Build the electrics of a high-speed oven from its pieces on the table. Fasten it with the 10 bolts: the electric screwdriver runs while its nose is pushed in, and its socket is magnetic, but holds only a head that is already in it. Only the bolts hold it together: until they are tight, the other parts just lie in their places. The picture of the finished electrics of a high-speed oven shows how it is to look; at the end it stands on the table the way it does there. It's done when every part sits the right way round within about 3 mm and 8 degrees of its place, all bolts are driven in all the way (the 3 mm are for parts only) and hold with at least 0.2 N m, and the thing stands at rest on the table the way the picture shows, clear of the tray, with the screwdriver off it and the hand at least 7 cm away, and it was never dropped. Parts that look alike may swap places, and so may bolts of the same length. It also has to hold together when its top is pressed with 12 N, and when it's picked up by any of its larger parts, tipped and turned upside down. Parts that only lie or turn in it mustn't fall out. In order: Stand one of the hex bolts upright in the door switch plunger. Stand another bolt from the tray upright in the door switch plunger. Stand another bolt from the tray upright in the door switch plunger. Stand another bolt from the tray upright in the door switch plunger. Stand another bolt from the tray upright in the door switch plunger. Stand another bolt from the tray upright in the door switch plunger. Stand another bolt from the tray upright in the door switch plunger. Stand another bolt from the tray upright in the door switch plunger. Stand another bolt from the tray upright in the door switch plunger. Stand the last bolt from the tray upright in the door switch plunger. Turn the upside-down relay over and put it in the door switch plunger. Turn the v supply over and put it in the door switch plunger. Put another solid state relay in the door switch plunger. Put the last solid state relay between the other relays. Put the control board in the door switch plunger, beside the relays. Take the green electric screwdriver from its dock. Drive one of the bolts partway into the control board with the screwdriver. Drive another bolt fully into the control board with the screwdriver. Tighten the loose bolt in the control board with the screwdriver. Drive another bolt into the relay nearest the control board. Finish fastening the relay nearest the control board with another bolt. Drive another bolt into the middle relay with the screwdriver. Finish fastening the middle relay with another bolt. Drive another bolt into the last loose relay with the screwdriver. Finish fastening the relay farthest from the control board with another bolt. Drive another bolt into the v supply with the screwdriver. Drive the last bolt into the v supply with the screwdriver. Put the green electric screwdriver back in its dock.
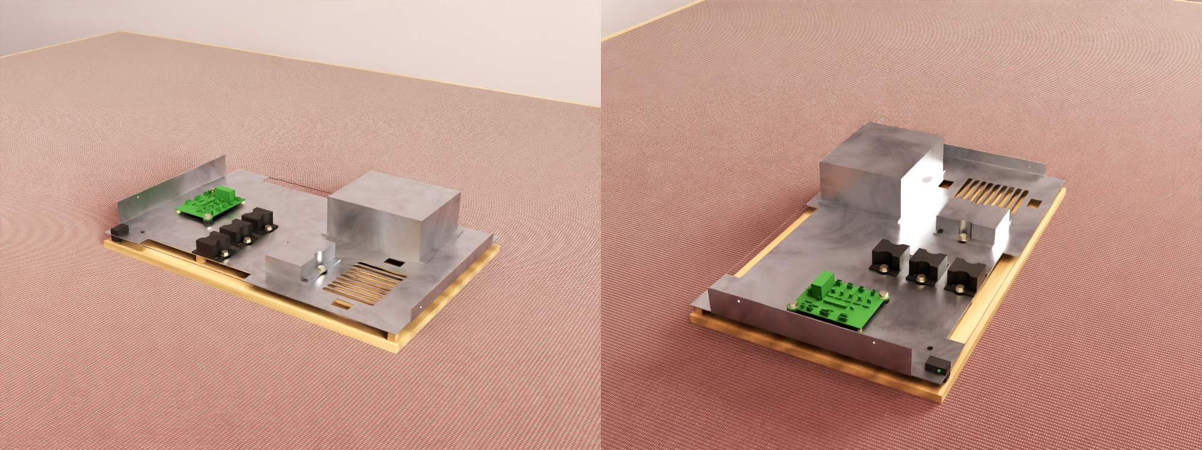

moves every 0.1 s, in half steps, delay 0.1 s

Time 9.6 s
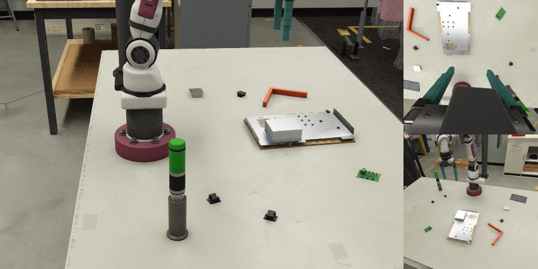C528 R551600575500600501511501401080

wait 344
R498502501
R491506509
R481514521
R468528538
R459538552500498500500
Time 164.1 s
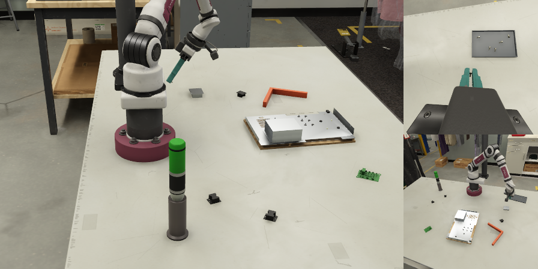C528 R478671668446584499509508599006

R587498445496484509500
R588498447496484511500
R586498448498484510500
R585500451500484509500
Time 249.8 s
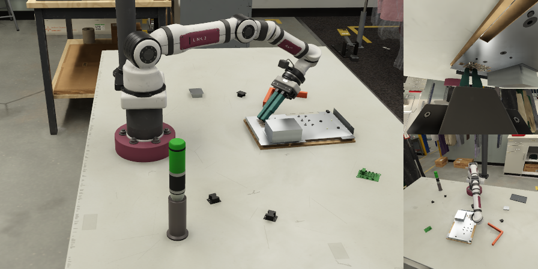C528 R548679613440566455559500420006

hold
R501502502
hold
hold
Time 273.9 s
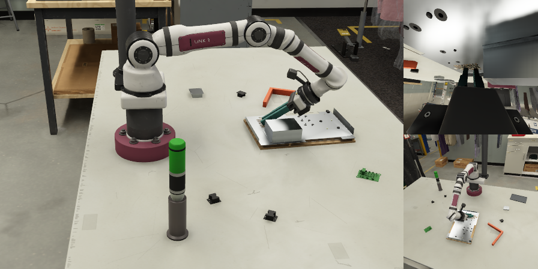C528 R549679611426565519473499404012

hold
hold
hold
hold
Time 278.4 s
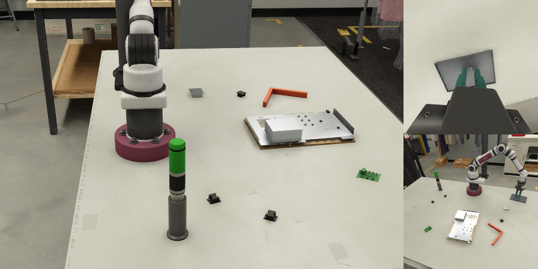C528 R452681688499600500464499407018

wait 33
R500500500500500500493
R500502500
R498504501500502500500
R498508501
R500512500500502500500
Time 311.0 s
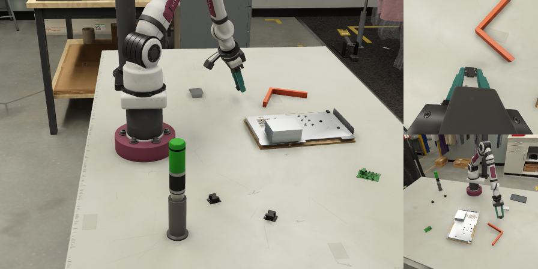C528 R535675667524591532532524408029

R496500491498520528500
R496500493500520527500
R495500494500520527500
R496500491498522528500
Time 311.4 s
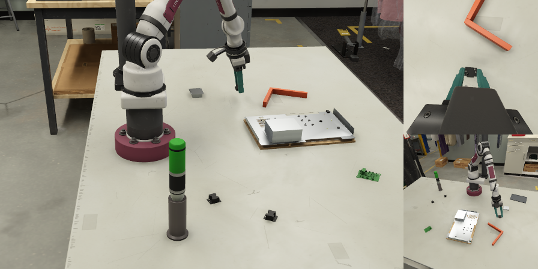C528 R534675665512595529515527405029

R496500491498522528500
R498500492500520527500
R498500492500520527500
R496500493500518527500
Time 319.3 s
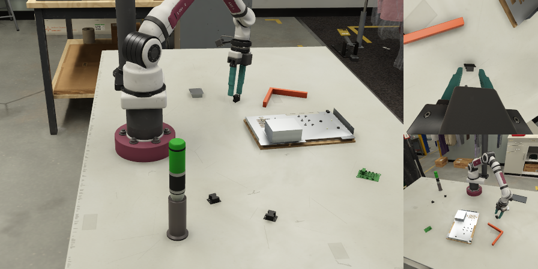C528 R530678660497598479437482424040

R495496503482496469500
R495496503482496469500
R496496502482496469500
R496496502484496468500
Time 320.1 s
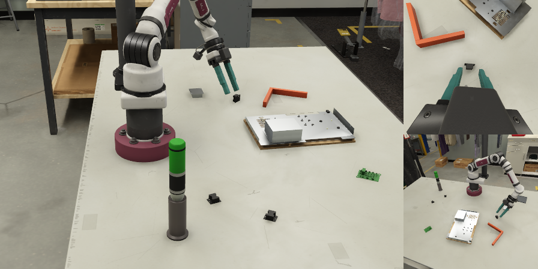C528 R528677662543579457436494424040

R499500503494496479500
R501502502496498488500
R500502500499498494500
hold
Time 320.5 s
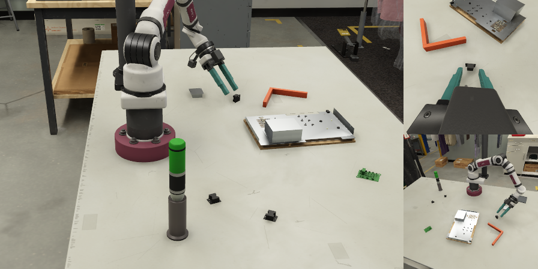C528 R528677662555571455437500423040

R500500500500500500500
hold
hold
hold
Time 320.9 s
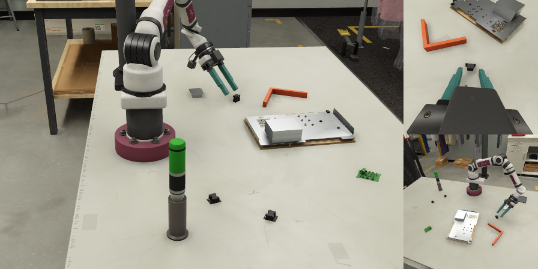C528 R528677662555571456437500422040

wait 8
R500500500500500500492
R502502499
R505506497
R509510496
R510512493497500499495
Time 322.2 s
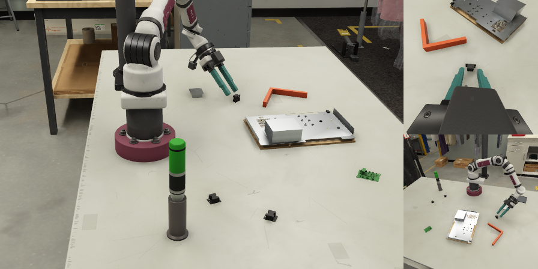C528 R529678662555571455437500422032

R510512493
R510512493500500500500
R506510495
R505504497
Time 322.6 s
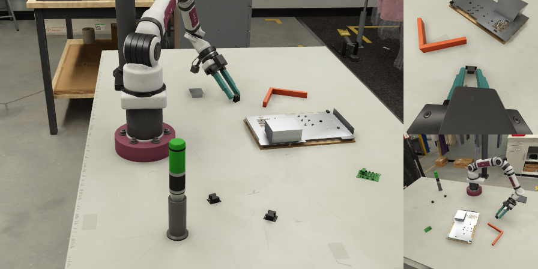C528 R531681660555570455437500422027

hold
R500500500
R500500500500500500492
R500500500
hold
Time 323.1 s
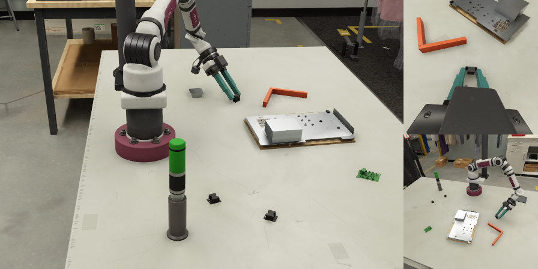C528 R531681660555570455437500422024

R500500500500500500492
hold
hold
hold
R500500500500500500493
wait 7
R500498500
R500492500
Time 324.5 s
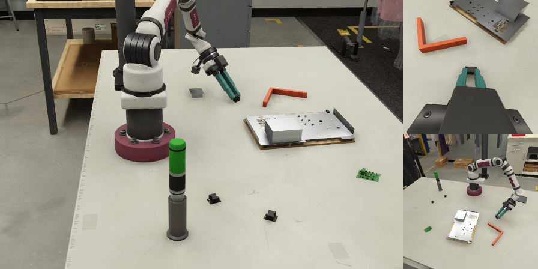C528 R531681660555570455437500422017

R500484500501500502500
R504474498502502504500
R510470493504506509500
R518472487508510516500
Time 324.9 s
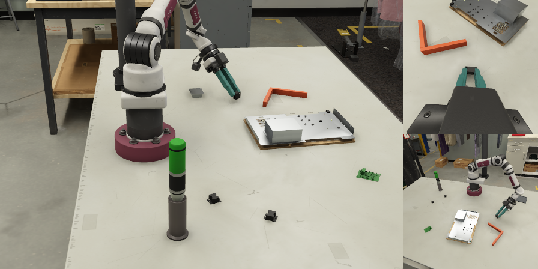C528 R532676659552573456436499424017

R524476481512514523500
R529480479513516527500
R533484477516518528500
R535488476518518527500
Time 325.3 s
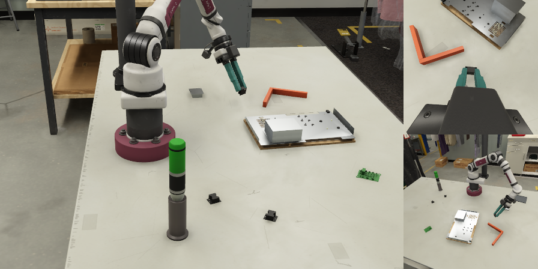C528 R537672656535584458429494430017

R534490474520518526500
R534490474521516523500
R534492474522516522500
R534494474524518521500
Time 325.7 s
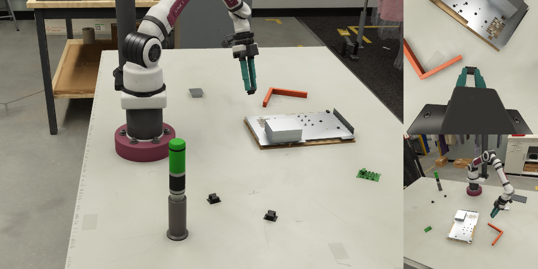C528 R546670649510595471421490439017

R533494472526518521500
R536494473525516519500
R536498473527516518500
R534500474527518518500
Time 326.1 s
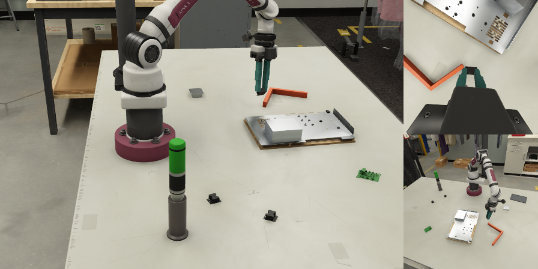C528 R552669644494599488416489447017

R534498474528518515500
R536498473529516512500
R536500473530516512500
R535502476530516512500
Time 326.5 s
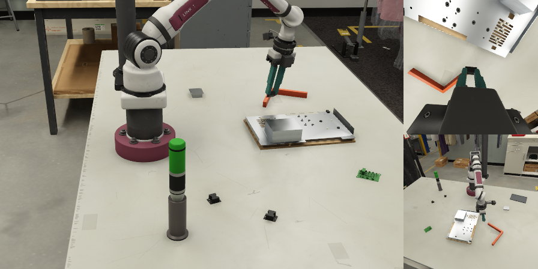C528 R560668639483598511411489456017

R535504476531518509500
R534504474533518508500
R534504474532516506500
R535504476531516504500
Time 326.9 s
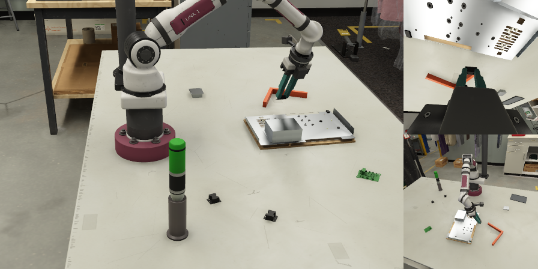C528 R568669633479589540406493466017

R535506476533518504500
R535508476532518502500
R537508475529516499500
R536510473524514499500
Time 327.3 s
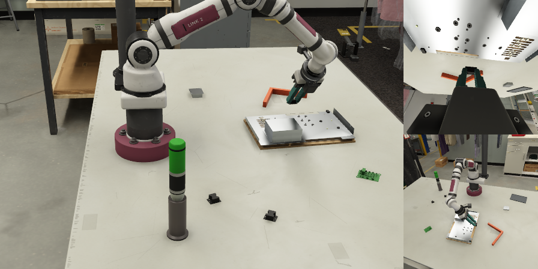C528 R576670627484577562403498477017

R529516479517510498500
R521524485508504498500
R512522492
R505516497
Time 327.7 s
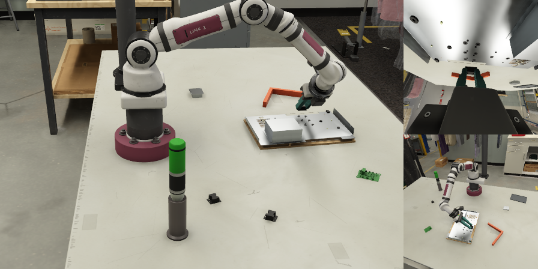C528 R581675624486571569402500481017

hold
R500502500
hold
hold
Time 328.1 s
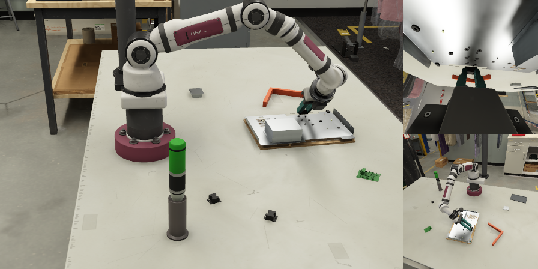C528 R581675624487572568402500481017

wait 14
R500502500
R500504500
R501508502502502499500
R501510502
R500512500
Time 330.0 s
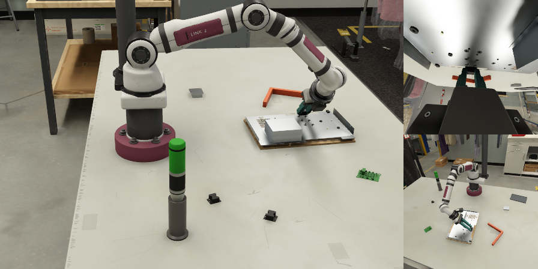C528 R581677624488571569402500482017

R499510498
R500508500
R500506500
hold
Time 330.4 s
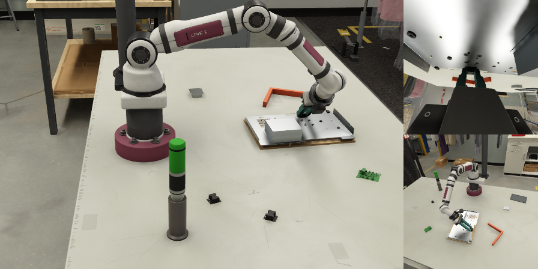C528 R581679624488571569402501482017

hold
hold
hold
hold
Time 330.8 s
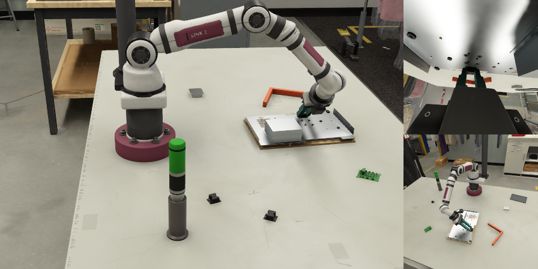C528 R581679624488571569402501482017

hold
hold
hold
R499502498498500501515
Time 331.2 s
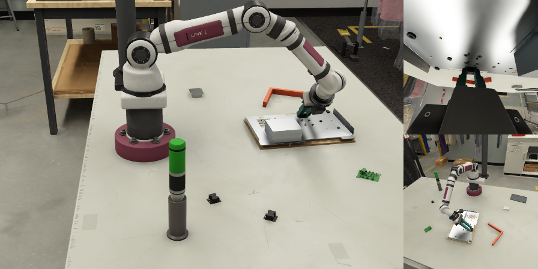C528 R581679624488571569402501482017

R499502498498500501507
hold
hold
hold
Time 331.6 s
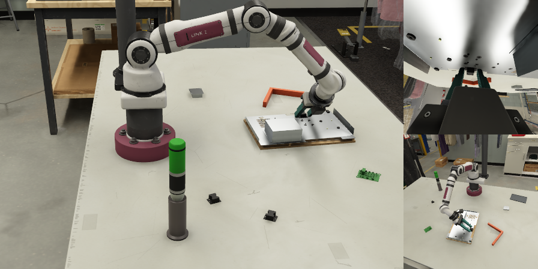C528 R581679624488572569402500482025

R501500502
hold
hold
hold
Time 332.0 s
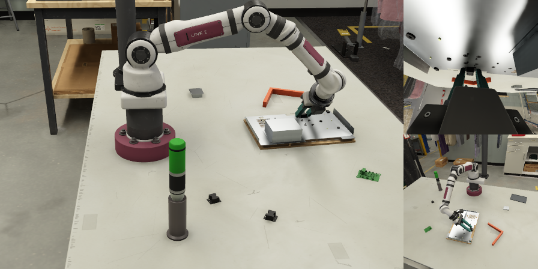C528 R581679624487572569402500482025

hold
hold
hold
hold
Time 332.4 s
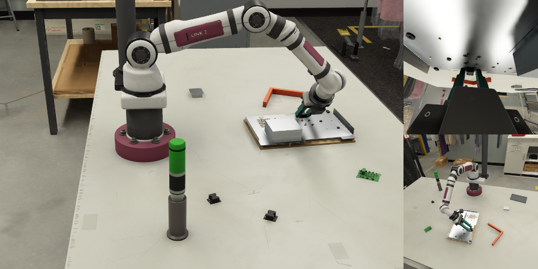C528 R581679624487572569402500482025

hold
hold
hold
hold
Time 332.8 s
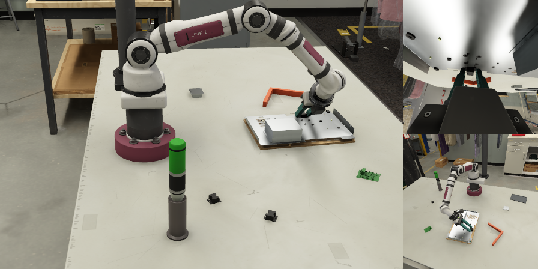C528 R581679624487572569402500482025

hold
hold
hold
hold
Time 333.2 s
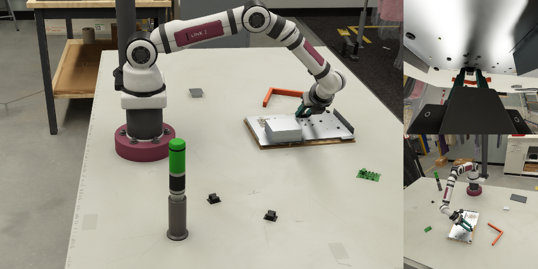C528 R581679624487572569402500482025

hold
hold
hold
hold
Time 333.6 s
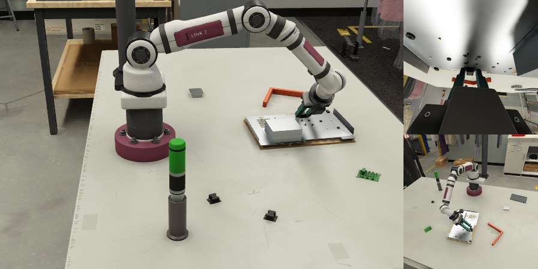C528 R581679624487572569402500482025

hold
hold
hold
hold
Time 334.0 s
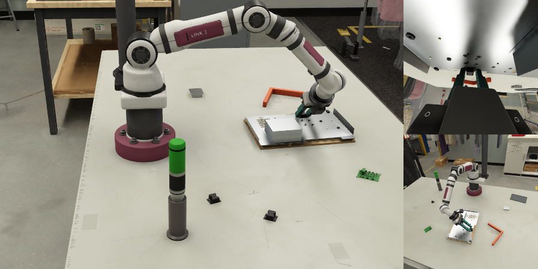C528 R581679624487572569402500482025

hold
hold
hold
hold
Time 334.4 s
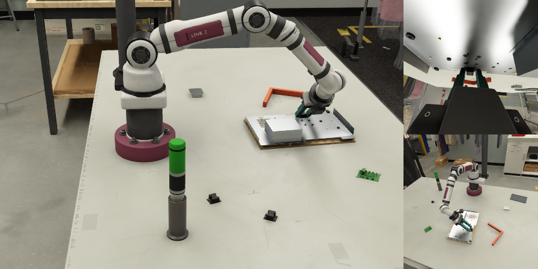C528 R581679624487572569402500482025

hold
hold
hold
hold
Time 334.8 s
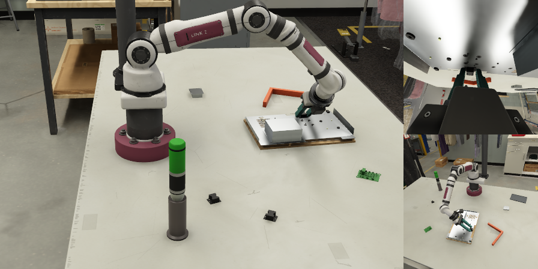C528 R581679624487572569402500482025

hold
hold
hold
hold
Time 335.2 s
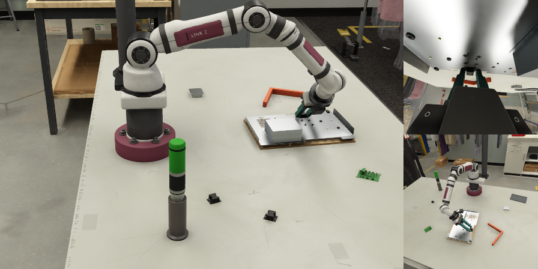C528 R581679624487572569402500482025

hold
hold
hold
hold
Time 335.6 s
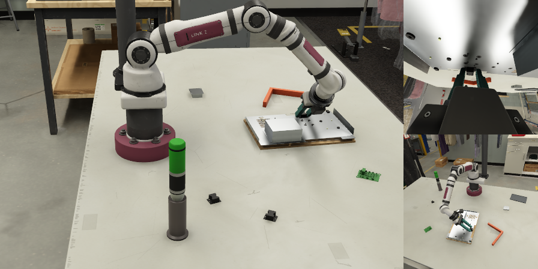C528 R581679624487572569402500482025

hold
hold
hold
hold
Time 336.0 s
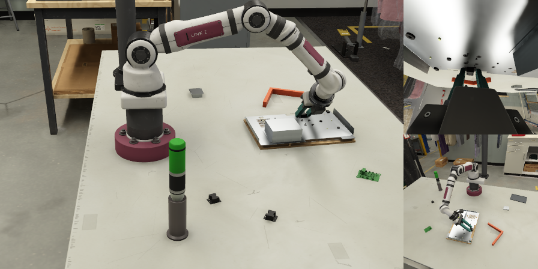C528 R581679624487572569402500482025

hold
hold
hold
hold
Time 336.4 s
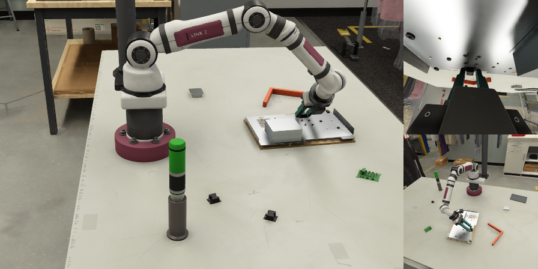C528 R581679624487572569402500482025

hold
hold
hold
hold
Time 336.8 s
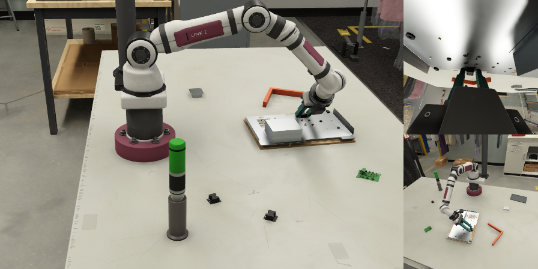C528 R581679624487572569402500482025

hold
hold
hold
hold
